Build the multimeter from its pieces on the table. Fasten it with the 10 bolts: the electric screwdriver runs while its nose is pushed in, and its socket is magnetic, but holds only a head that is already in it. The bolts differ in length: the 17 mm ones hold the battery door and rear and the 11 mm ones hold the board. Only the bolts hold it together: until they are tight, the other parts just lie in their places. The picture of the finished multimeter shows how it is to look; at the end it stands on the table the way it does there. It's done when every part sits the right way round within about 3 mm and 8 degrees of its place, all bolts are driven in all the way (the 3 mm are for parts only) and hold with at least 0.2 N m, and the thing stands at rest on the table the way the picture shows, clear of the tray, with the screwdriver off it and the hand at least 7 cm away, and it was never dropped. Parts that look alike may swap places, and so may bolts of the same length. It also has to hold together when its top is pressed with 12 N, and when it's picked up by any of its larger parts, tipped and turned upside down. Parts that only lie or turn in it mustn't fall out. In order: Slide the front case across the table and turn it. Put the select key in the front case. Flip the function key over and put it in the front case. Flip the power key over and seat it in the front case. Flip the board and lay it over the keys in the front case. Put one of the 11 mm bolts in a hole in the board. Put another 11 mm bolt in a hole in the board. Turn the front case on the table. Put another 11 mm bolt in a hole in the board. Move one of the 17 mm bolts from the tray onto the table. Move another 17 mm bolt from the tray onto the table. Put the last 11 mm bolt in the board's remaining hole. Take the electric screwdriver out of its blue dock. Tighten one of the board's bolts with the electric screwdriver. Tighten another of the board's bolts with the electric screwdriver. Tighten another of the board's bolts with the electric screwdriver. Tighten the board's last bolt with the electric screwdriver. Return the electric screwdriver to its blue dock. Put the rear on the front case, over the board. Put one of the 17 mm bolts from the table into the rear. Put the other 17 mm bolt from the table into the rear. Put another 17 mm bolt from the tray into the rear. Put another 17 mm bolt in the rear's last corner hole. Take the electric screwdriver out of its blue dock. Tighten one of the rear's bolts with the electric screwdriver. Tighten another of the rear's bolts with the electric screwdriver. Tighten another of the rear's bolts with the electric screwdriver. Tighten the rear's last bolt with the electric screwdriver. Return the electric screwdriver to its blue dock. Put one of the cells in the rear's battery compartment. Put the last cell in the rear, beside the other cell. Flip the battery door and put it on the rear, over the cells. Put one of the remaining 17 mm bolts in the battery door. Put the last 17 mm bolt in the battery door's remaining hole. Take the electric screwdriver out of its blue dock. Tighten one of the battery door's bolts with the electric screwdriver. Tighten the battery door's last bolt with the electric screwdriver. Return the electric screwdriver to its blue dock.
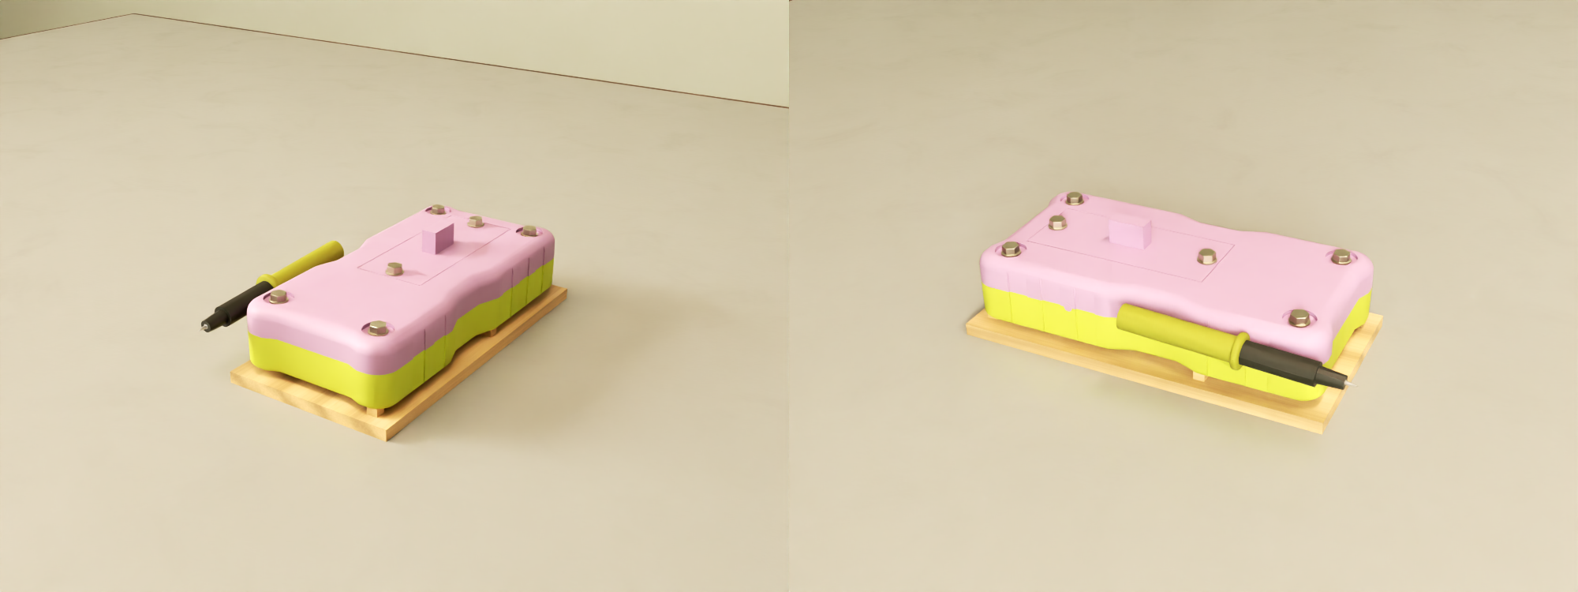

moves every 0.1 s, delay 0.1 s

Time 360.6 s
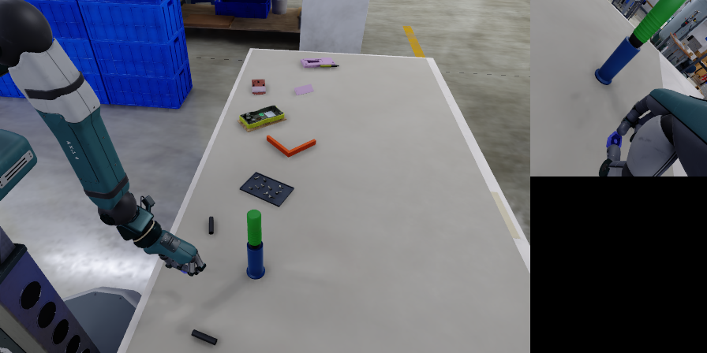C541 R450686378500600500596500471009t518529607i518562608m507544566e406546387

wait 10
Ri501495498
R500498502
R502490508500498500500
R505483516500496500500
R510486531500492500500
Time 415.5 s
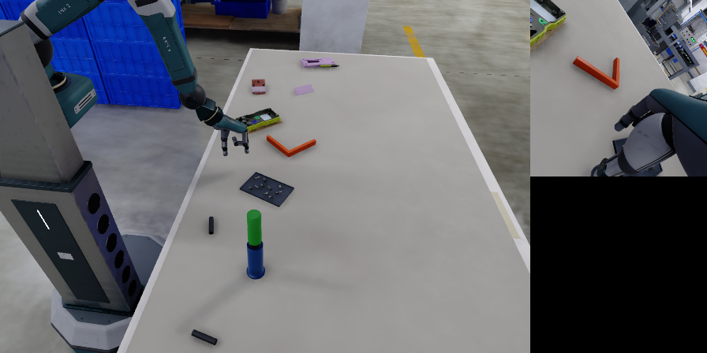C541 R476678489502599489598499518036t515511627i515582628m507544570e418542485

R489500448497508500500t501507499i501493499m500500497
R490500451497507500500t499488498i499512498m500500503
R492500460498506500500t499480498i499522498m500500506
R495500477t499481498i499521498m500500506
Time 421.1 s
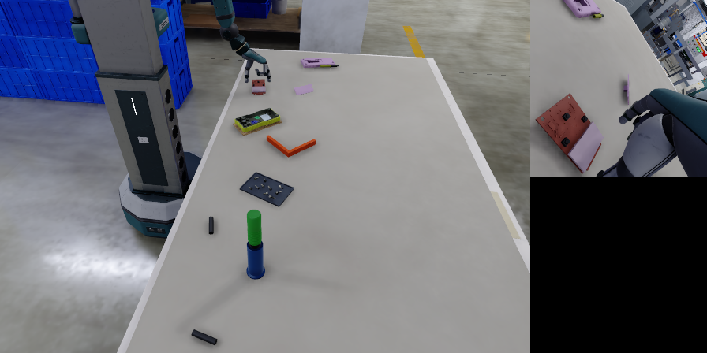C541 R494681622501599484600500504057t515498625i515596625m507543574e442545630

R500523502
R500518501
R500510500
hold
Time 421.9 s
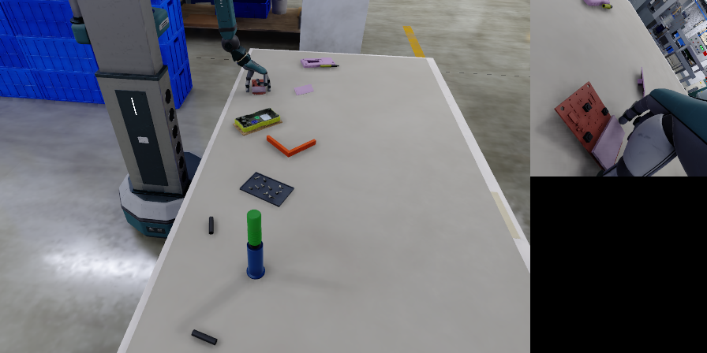C541 R494693623501599485600500504056t515498625i515596626m507543574e448554629

Rt500510500i500489500
Rt500510500i500489500
Rt500509500i500490500
Rt501500500i500499500
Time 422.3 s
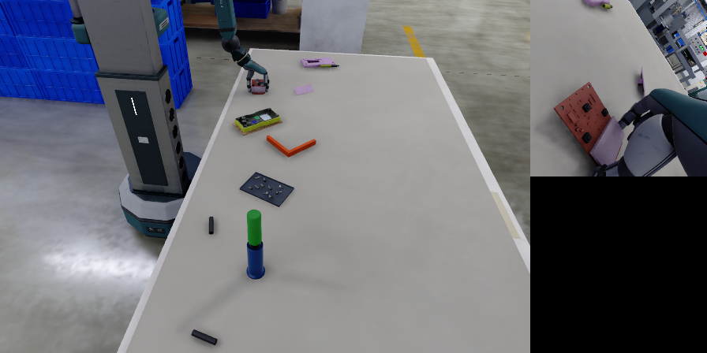C541 R494693623501599485600500504038t515509625i514582626m507543574e448554629

Rt501504500i501495500m500500497
hold
Rt500506499i501494499m500500497
Rm500500497
Ri501494499m500500497
Rt500506500m500500497
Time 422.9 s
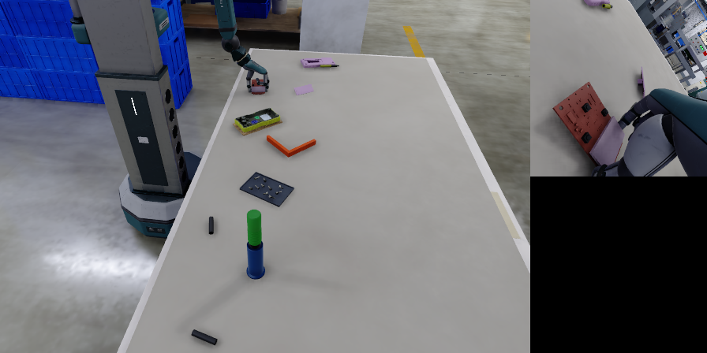C541 R494693623501599485600500504038t515509624i515581625m507544570e448554629

Ri500494500m500500497
Rm500500497
hold
Rm500501498
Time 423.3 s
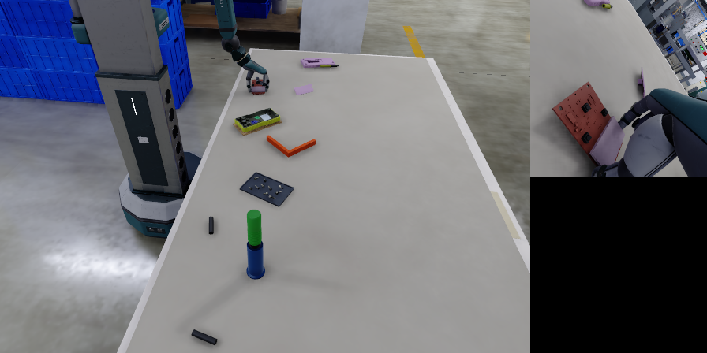C541 R494694623501599485600500504038t515509624i515581625m507544566e448555629

hold
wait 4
R499500500501501500500
R498500499503504500500
R498500499505508500500
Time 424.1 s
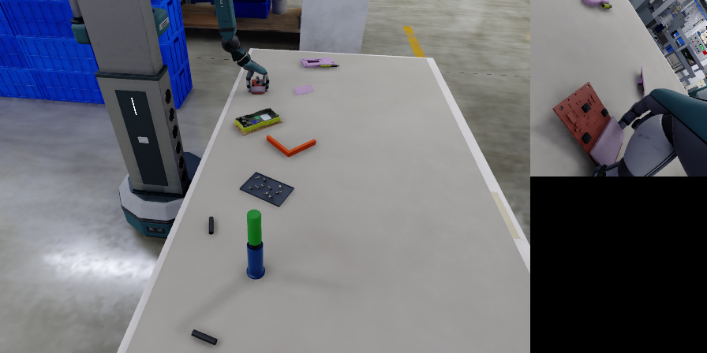C541 R494694623501599485600500503039t515509624i515581625m507545565e448554629

R498500498507510500500
R497500498507511499500
R497500499507511499500
R496500499507510499500
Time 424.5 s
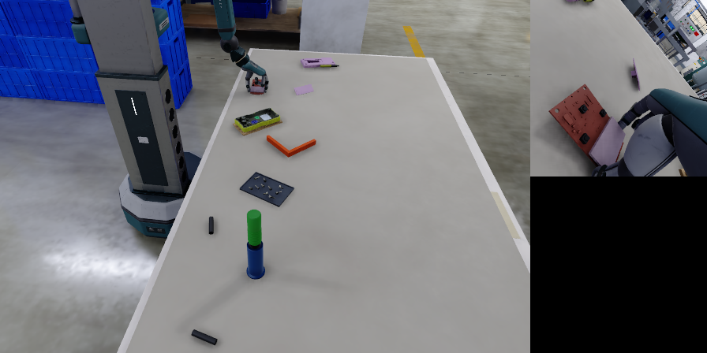C541 R493694623500600494600500490039t515509624i515581625m507545565e447554628

R496500499507510499500
R496500499507511499500
R497500499507511498500
R497500500507510498500
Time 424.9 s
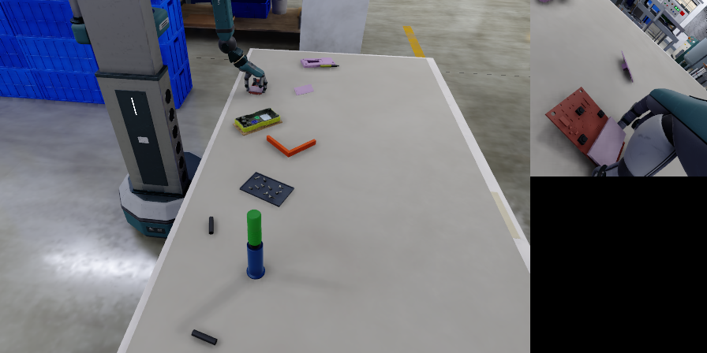C541 R492694623502600506596500473039t515509624i515581625m507545565e447554627

R496500500507510497500
R496500500507510497500
R496500499507510497500
R496500500507510497500
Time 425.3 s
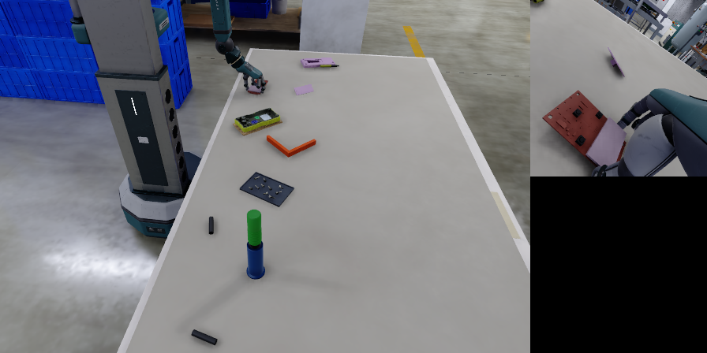C541 R490693624507599515591499459039t515509624i515581625m507545564e447555626

R496500500507510496500
R496501500507510496500
R496501500507510496500
R496500501507510495500
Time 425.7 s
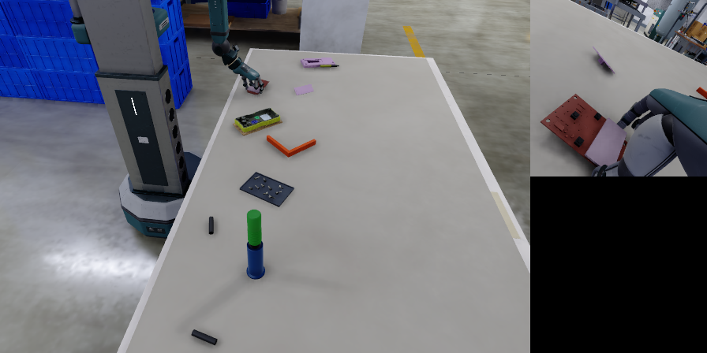C541 R489694624514596522585499448039t515509624i515581625m507545565e448556625

R497501501507510495500
R497501501507509495500
R496501501507509494500
R496501501507509493500
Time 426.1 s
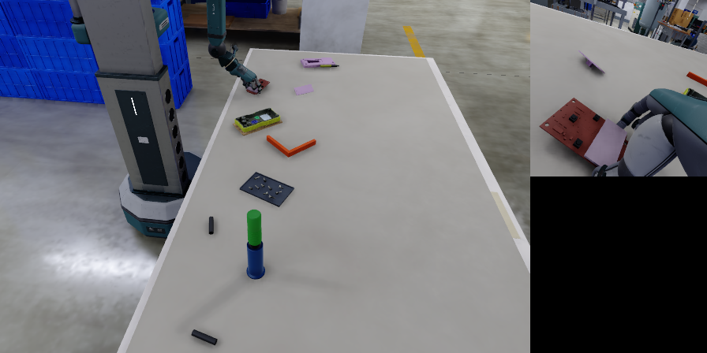C541 R488694624526592530576500436039t515509624i515581625m507545564e448558625

R496501501507508493500
R497501501507508493500
R497502501507508493500
R497502500507508492500
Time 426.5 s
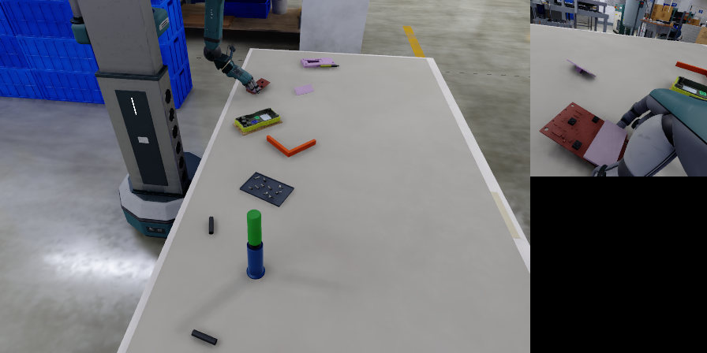C541 R487694625539585536568500427039t515509624i515581625m507545564e450562624

R496501501507507492500
R497501501506506491500
R497502501506506491500
R497499501506505492500
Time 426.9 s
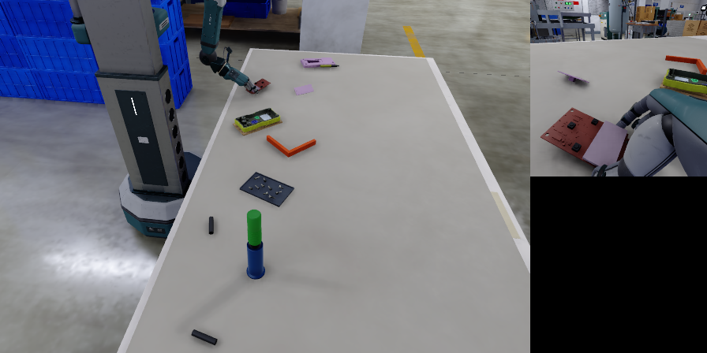C541 R486694626552576539560499420039t515509624i515581625m507545564e451568624

R499490500501501499500
R501481500495496505500
R501474500491492510500
R502473500490490512500
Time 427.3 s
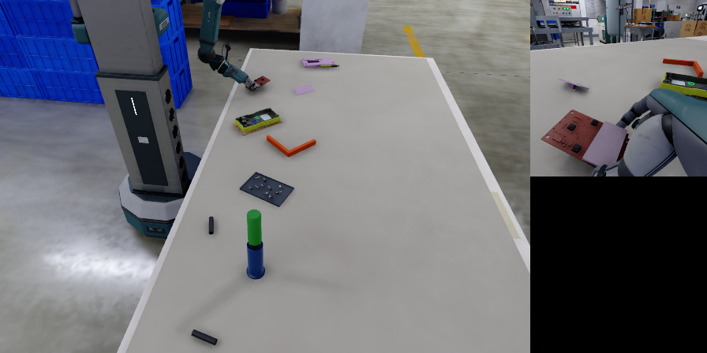C541 R486689626551577538561499421039t515509624i515581625m507545564e451565624

R502474500489488512500
R502477501489488512500
R503483501489487510500
R502489501489486509500
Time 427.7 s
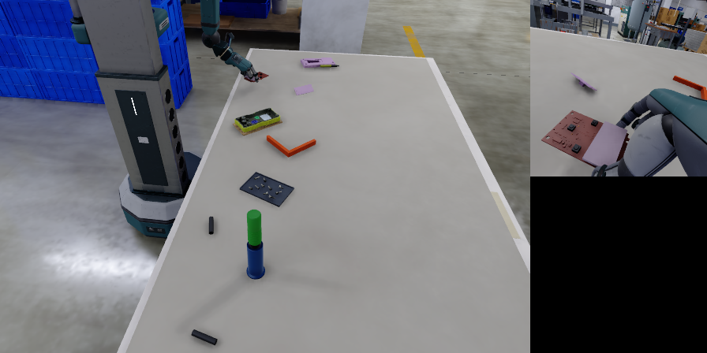C541 R486680625534588533572499431039t515509624i515581625m507545564e443547626

R502492501489486508500
R502492500489486507500
R502492500489485507500
R501493501489485507500
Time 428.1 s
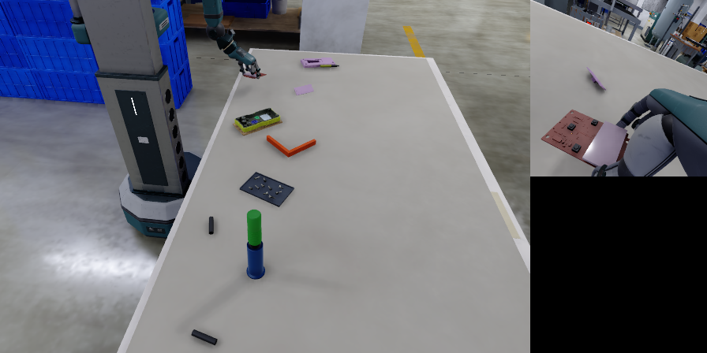C541 R486676625517596524585498447039t515509624i515581625m507545564e439540628

R501494501489485506500
R501495501489484504500
R501496501489484503500
R501497502489484502500
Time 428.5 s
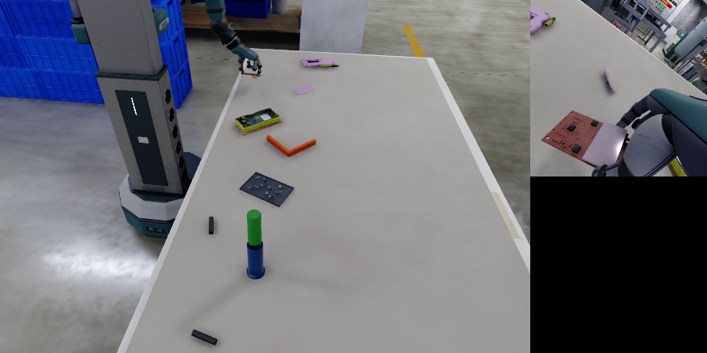C541 R486674625504600508595498470039t515509624i515581625m507545564e436536629

R500497502489484502500
R500496502489484502500
R500496502489484502500
R500497502489484501500
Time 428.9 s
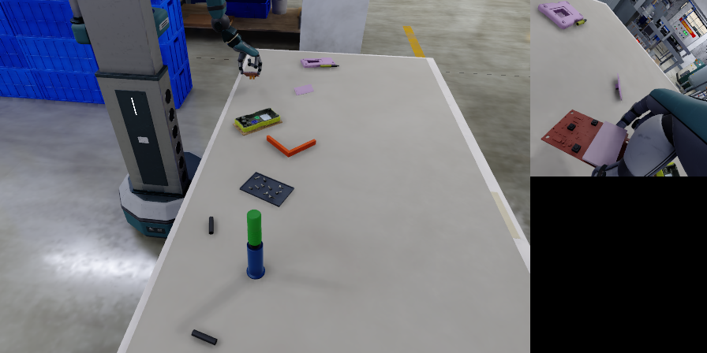C541 R486673625501600494599498490039t515509624i515581625m507545564e435535630

R499499502489485500500t500506500
R498499501489485498500
R498499501488485497500
R498500502488485497500
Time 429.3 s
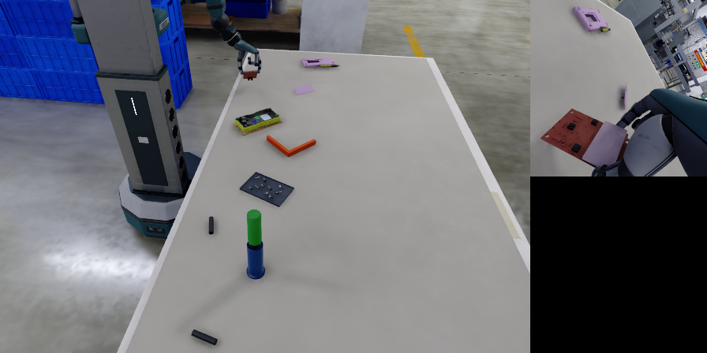C541 R486672624505597476599498515039t515509624i515581625m507545564e435534632

R498500502488485497500
R498500501487485497500
R498501501487486496500
R498501501487487494500
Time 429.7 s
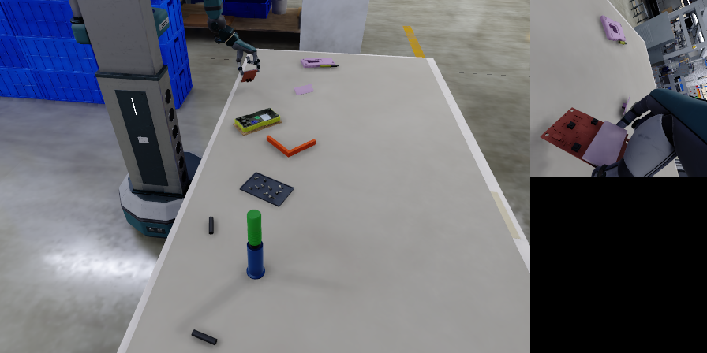C541 R485672624516591461593499536039t515509624i515581625m507545564e436535633

R497501501487488493500
R496502500487488492500
R497502500486488492500
R497502500486489492500
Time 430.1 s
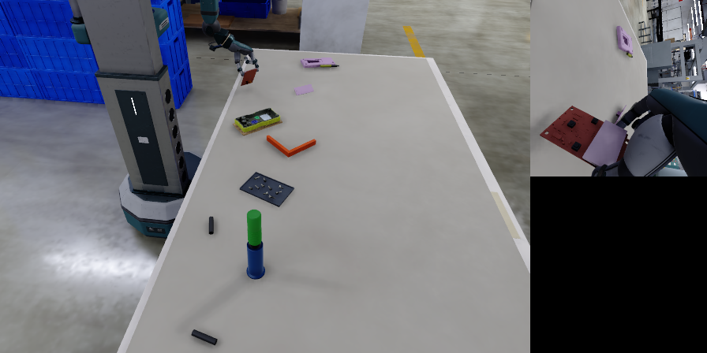C541 R485672624533580449585499553039t515509624i515581625m507545564e439539634

R498502500486490490500
R497503500486491489500
R497503499486492488500
R497503499487493488500
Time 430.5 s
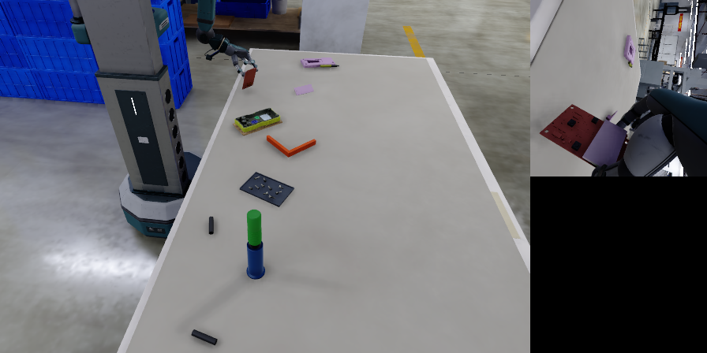C541 R485672624550562440577500564039t515509624i515581625m507545564e444547634

R497503499486494487500
R497503499486495487500
R498503499486496486500
R499504499486496486500
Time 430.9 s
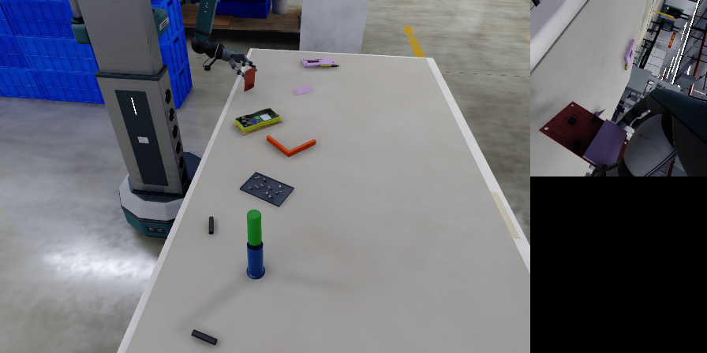C541 R484672623565540435571500571039t515509624i515581625m507545564e450560634

R498505499487497487500
R497506500489498488500
R493509505494498493500
R488511510499498499500
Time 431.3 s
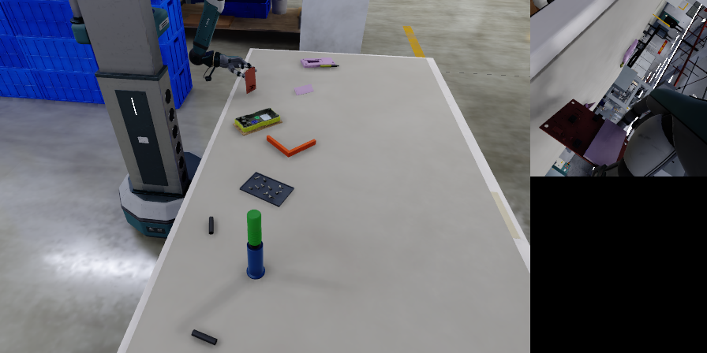C541 R484673623572518433568500573039t515509624i515581625m507545564e454575634

R483510514502497502500
R480508516503497504500
R484505514506498507500
R489504511508499510500
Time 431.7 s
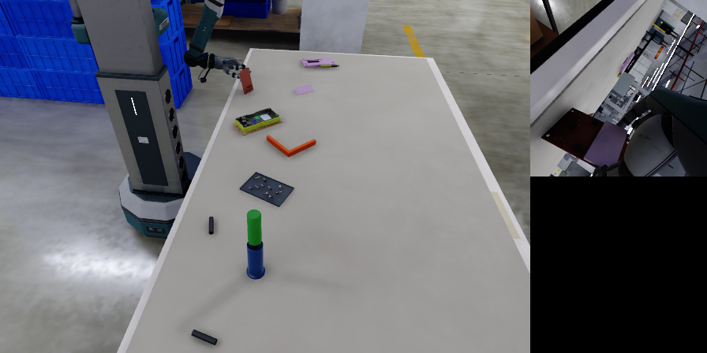C541 R478677628575519436565500576038t514510624i515582625m507545564e455581637

R494503508509500511500
R496502506509501510500
R498501504506501507500
hold
